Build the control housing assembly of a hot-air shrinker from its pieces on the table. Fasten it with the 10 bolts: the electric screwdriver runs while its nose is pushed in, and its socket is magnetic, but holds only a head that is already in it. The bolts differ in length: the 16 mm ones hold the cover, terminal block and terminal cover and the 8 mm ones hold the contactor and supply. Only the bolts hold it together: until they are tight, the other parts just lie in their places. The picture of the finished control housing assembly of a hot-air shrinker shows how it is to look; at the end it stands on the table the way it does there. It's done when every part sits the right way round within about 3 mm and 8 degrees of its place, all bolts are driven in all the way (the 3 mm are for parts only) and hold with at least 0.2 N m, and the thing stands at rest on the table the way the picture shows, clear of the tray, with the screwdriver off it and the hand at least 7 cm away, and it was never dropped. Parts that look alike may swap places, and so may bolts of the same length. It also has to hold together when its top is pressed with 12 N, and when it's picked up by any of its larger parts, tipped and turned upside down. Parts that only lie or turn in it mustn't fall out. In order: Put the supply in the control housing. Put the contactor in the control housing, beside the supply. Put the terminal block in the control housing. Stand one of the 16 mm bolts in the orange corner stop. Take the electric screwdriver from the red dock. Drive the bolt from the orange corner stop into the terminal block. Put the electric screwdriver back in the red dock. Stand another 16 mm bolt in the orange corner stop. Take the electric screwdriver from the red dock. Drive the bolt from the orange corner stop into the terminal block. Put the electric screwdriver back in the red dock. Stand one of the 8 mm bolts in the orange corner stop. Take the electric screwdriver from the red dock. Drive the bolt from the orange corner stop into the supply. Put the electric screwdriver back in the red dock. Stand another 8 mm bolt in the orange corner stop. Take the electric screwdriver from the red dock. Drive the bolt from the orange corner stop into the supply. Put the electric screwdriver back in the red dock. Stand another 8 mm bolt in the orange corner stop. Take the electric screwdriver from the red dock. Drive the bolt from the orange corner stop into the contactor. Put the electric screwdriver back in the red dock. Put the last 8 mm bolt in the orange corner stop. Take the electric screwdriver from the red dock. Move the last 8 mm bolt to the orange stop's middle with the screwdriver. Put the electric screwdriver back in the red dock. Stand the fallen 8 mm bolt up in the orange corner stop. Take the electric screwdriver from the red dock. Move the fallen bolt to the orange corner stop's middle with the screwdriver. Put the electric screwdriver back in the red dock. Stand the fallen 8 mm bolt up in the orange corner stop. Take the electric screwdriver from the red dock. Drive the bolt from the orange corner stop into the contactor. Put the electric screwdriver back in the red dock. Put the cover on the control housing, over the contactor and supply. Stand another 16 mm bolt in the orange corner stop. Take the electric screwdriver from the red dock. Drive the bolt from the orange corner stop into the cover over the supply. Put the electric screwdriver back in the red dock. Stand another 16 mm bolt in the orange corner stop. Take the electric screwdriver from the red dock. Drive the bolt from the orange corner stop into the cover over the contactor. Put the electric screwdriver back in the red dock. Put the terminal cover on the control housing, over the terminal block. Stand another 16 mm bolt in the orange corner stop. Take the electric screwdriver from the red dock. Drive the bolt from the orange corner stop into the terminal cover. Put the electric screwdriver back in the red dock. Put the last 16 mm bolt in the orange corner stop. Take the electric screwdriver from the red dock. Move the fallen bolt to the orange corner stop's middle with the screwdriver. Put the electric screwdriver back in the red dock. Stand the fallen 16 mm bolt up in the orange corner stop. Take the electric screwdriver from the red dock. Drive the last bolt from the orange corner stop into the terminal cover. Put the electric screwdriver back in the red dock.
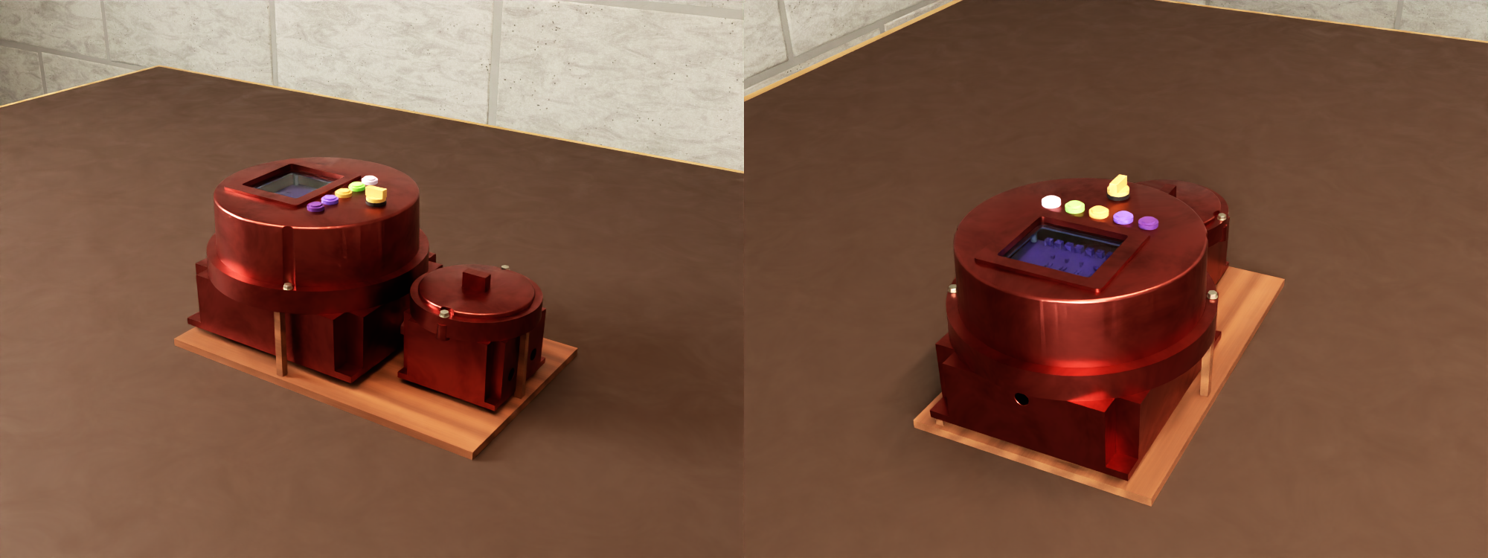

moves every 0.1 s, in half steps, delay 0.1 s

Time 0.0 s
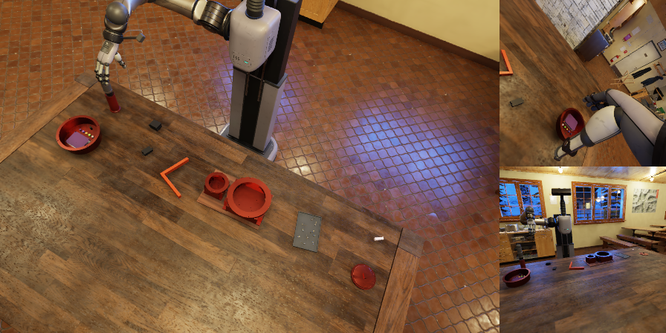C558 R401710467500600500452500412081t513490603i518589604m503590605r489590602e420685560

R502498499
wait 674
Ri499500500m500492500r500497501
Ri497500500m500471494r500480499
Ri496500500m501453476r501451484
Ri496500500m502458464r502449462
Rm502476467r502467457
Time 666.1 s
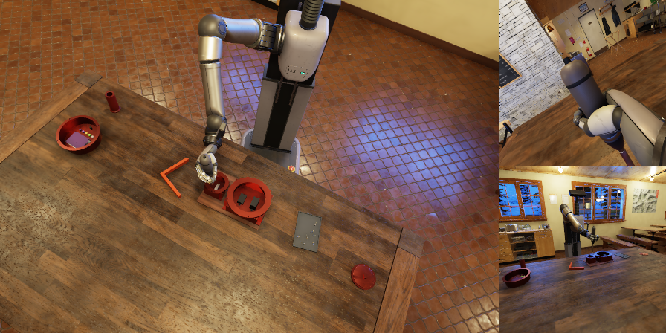C558 R496725372551524417414515451000t513539602i517546604m503547604r490545602e487661472

R597516452505458492500
R590524456505462492500i500493497
R577530464505468492500
R553530479502478496500e501558478
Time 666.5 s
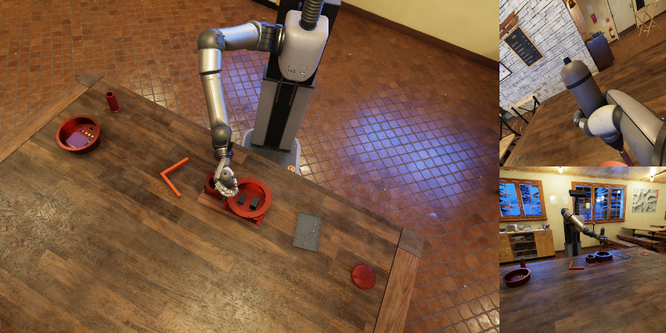C558 R514728363572523435431521431000t513539602i517546604m503547604r490545602e487671467

R529530494502488499500
R513518502
hold
hold
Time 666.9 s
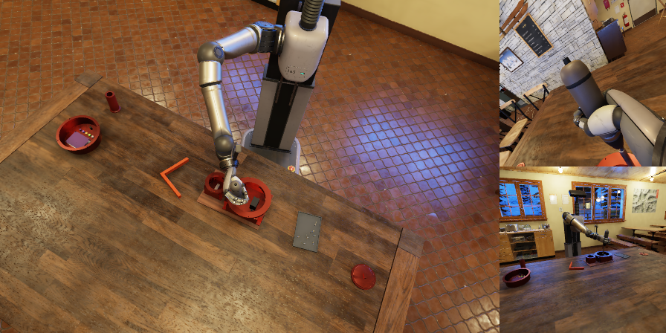C558 R521734361579523443438523425000t513539602i518546604m503547604r490545602e487679464

Rt504505498
hold
hold
hold
hold
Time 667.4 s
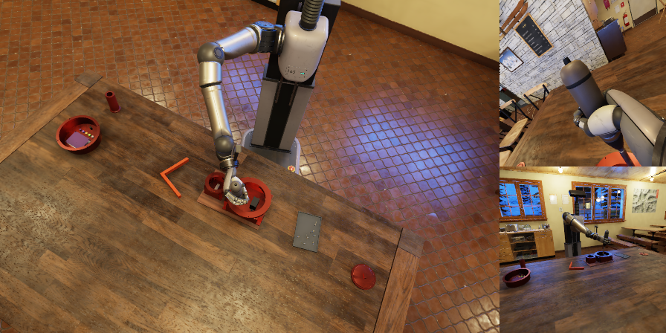C558 R521734361579522443439523425000t513539601i518546604m503547604r490545602e487679464

hold
hold
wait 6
Rt505505499
hold
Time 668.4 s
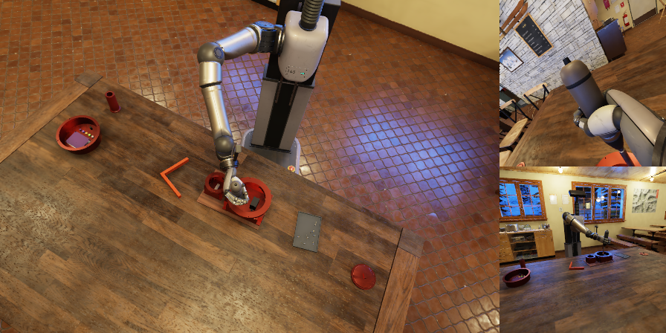C558 R521734361579522443439523425000t513539601i518546604m503547604r490545602e487679464

hold
Rt504506498
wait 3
Ri499492497
hold
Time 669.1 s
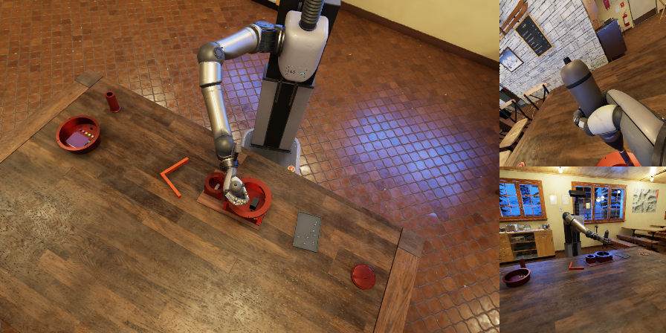C558 R521734361579522443439523425000t514539602i518546604m503547604r490545602e487679464

hold
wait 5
R502498503
R503506505
R505518508
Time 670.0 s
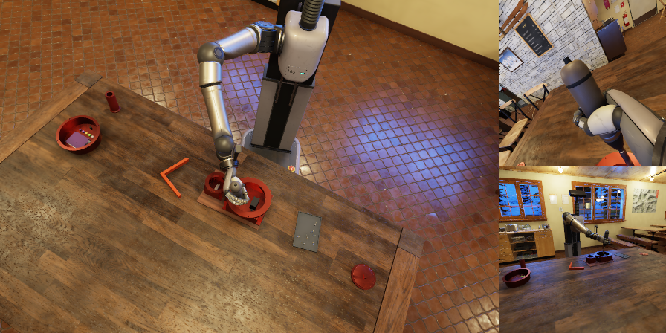C558 R521734361579522443439523425000t514539602i517546604m503547604r490545602e487679464

R508532514500500500500
R511544514
R511548514502500499500
R511550514
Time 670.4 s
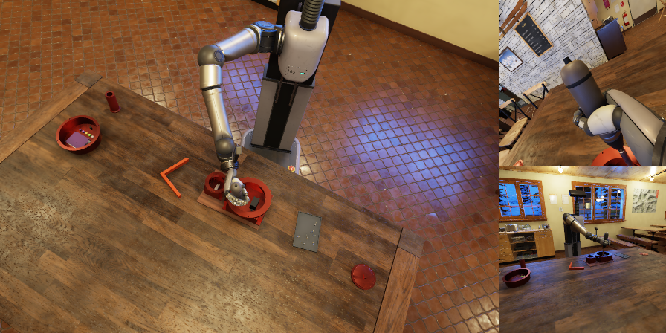C558 R522740362579522443439523425000t514539602i517546604m503547604r490545602e487682463

R508540514502502499500
R507530512t503506498
R505514508
R503504505
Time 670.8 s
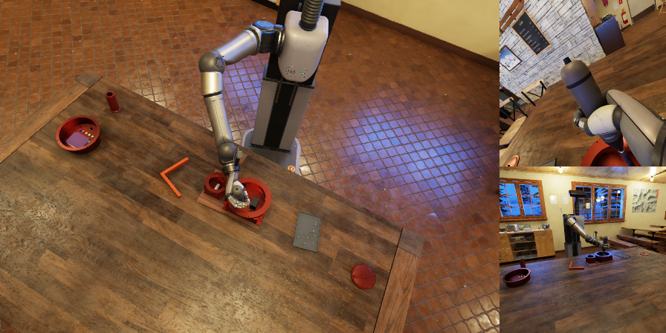C558 R523748364579521442438524425000t514539602i517546604m503547604r490545602e488686461

hold
hold
hold
Rt504506498
hold
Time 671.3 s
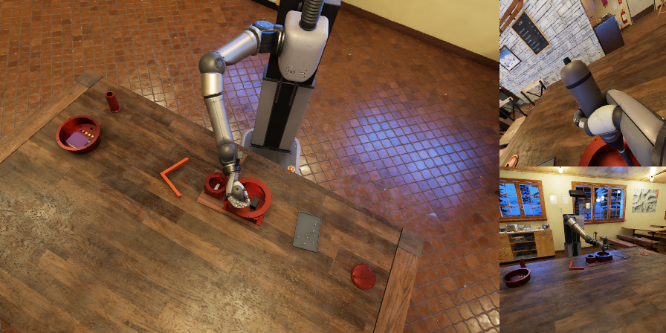C558 R523749365579522442438524425000t513539602i517546604m503547604r490545602e488687461

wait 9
Rr500501501
hold
hold
Rr500499500
hold
hold
Rr500498499
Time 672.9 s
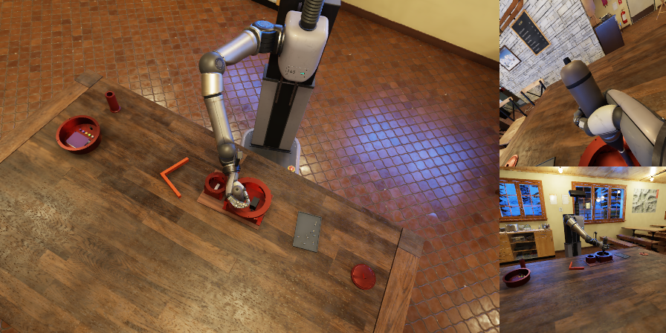C558 R523749365579522442438524425000t513539602i517546604m503547604r489545603e488687461

Rr500499499
hold
R501498502
R501500502
R501502502
R501504502
hold
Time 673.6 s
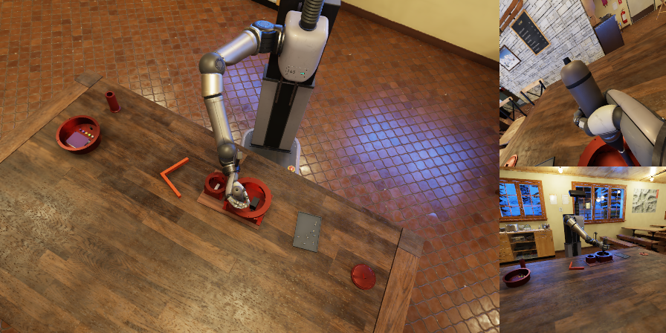C558 R523750365579522442438525425000t513539602i517546604m503547604r489545602e488687461

R502502503
R502500503
R502502503
hold
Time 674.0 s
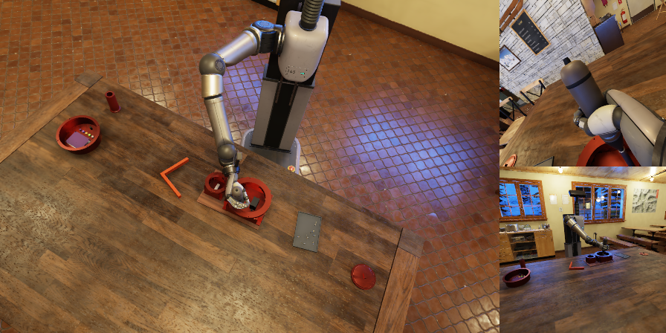C558 R523751365579522442438524425000t513539602i517546604m503547604r489545602e488688461

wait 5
Rt504507497
R502496503498500501500
R501496506497500502500
R504494510492500503500
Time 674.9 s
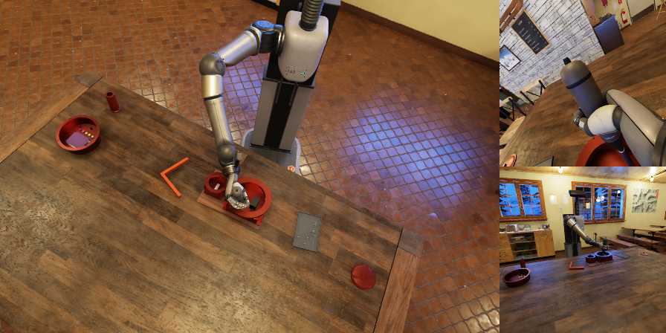C558 R523751365579521442438524425000t513539602i517546604m503547604r489545602e488688461

R504494514490500504500
R506494517487500506500
R508494521488500507500
R510494520486500508500t503506498
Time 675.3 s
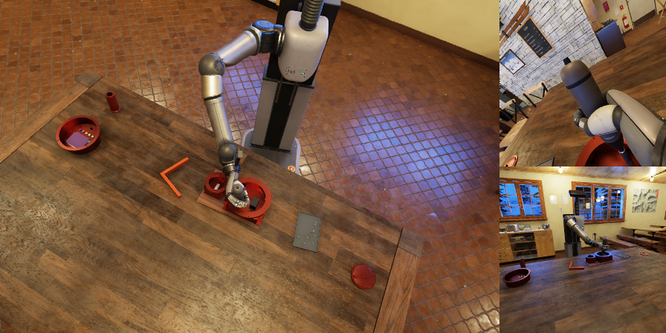C558 R523751367578519441438519424000t513539602i517547604m503547604r489545602e488689461

R510494520486500508500r500499499
R510494520485500507500
R511494521487500506500
R509496518487500506500
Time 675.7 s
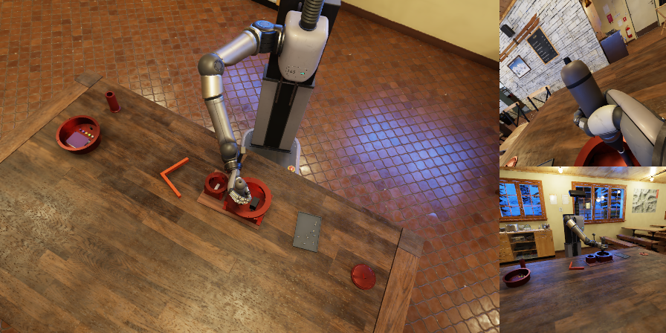C558 R525750370577518439437510423000t513539602i517546604m503547604r489544601e487689462

R508496514t504506498
R505496508495498503500
hold
hold
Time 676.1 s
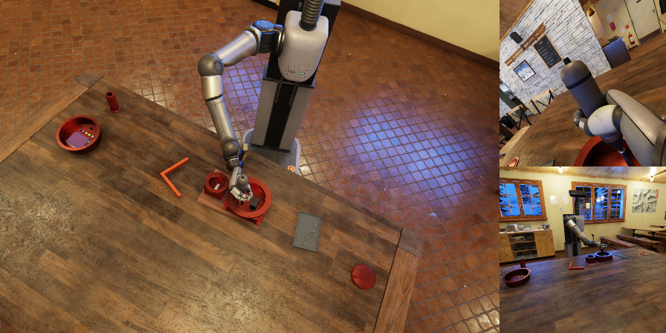C558 R526750372577516438437504422000t513539602i517546604m503547604r489544601e487689462

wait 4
Rt504508497i500491497m500499500
R501502502t505517491i499486493m500496498r501499500
R501506502t506522487i499483491m500494497r501498499
R503512501
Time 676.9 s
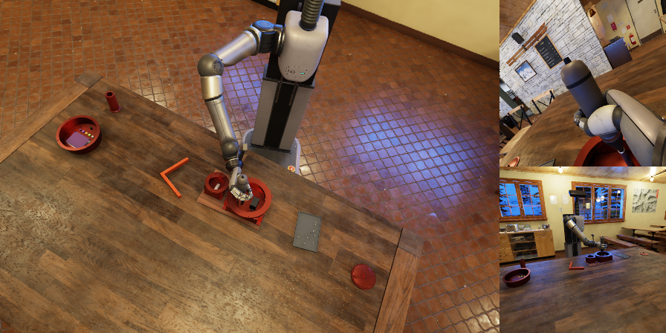C558 R526750372577516439437503422000t513540601i514546604m503545603r490543601e487690462

R504512502t506521488
Rt505519490i499481490m501498499
Rt505517490
R501508502i498480489
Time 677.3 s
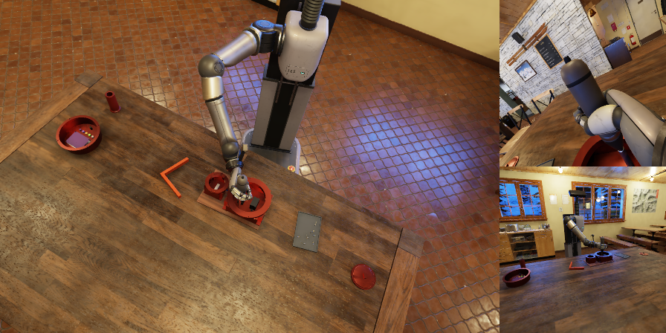C558 R526751372577516439437503422000t514543600i519546604m504543602r490542600e487690461

Rt505518490m500498499
hold
R504508502
R502510503
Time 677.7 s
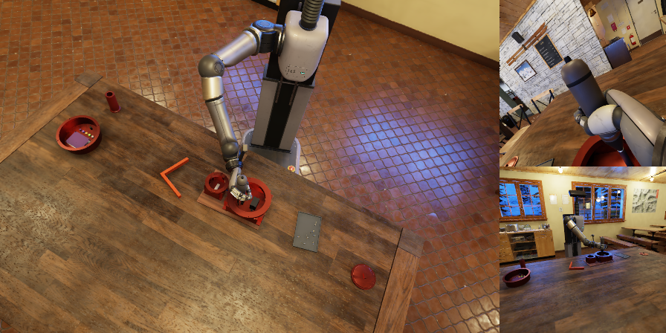C558 R526751372577516439437503422000t513543600i518546604m504543602r490542600e487690461

hold
R501508502
hold
R503508501
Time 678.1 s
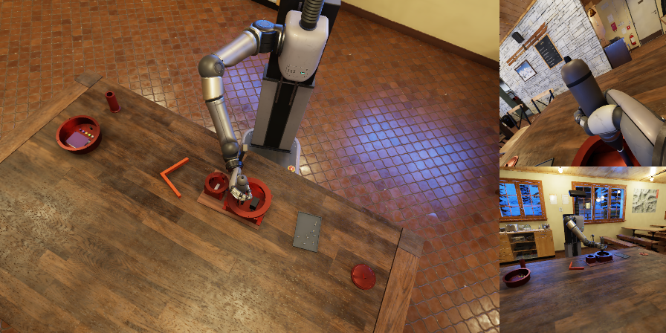C558 R526751372577516439437503422000t513542600i518546604m504543602r490542600e487691461

hold
R502510503
hold
Rt505518490r500500501
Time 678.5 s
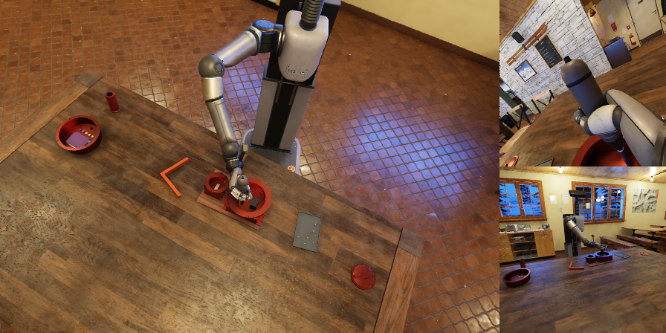C558 R526751372577516439437503422000t513542600i518546604m504543602r490542600e487691461

R501508502
hold
R501510502r500498499
hold
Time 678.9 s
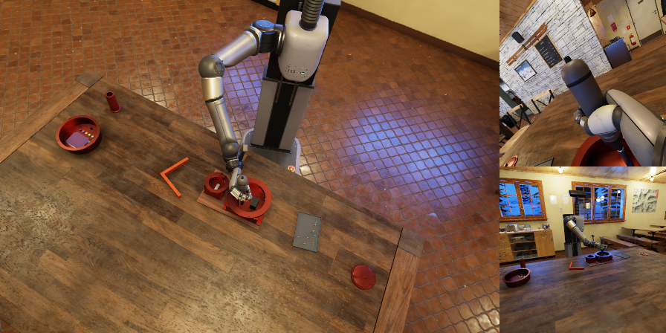C558 R526751372577516439437503422000t513542600i518546604m504543602r490543601e487691461

hold
hold
hold
Ri499479488r500500501
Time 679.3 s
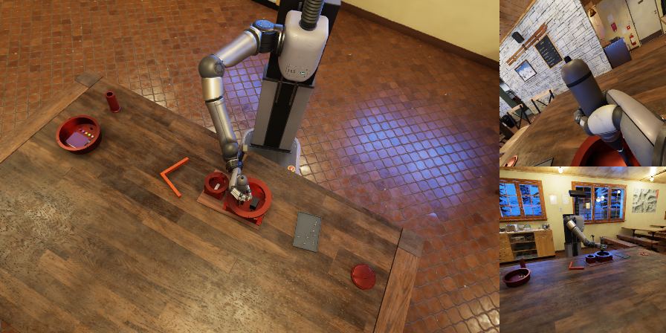C558 R526752372577516439437502422000t513542600i518546604m504543602r490542600e487691461

hold
R503510501t506517490
Rr500498499
Rt506517491
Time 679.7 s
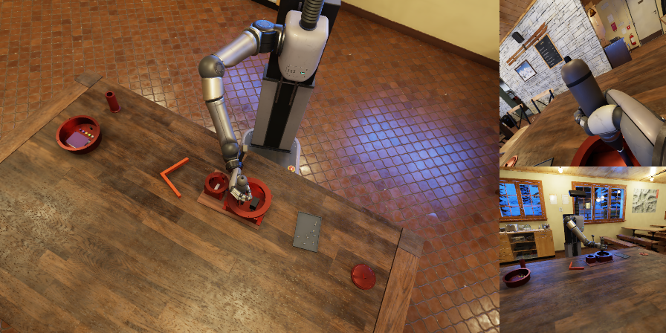C558 R526752372577516439437502422000t513542600i518546604m504543602r490542602e487691461

hold
Rr500499500
hold
hold
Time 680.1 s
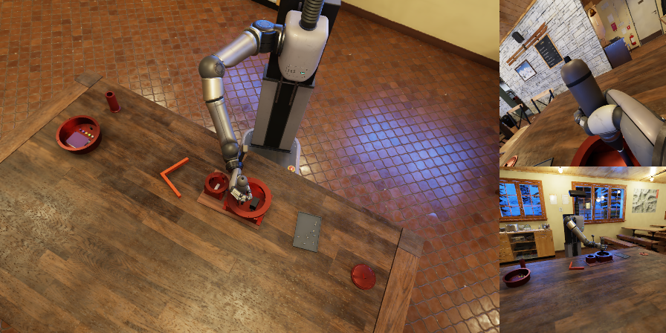C558 R526752372577516439437502422000t513542601i518546604m504543602r490542601e487691461

R502510503r500500499
Rr500500499
Rr500499500
Rr500499500
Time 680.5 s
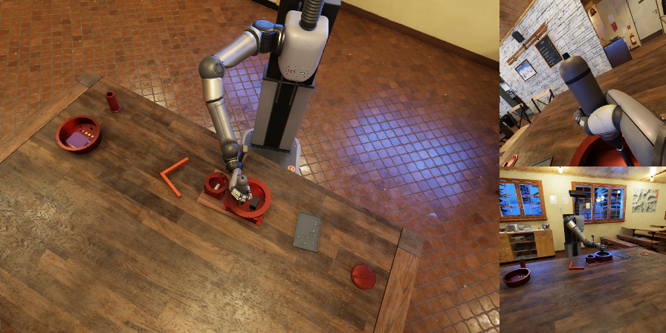C558 R526752372578517439438502422000t513542601i518546604m504543602r490542601e487691461

R500506500
R500508500500502500500
R501508502
hold
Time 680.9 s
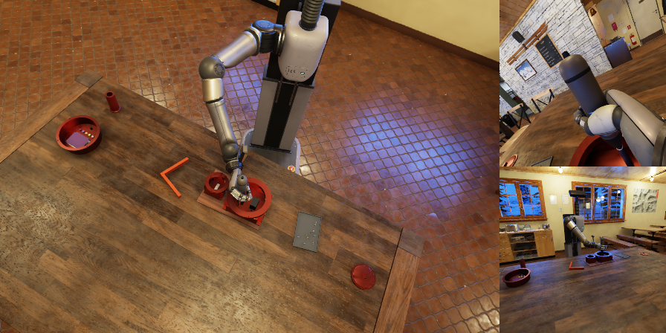C558 R526753372577517439438502422000t513542601i518546604m504543602r490542601e488692461

hold
hold
R501506502
hold
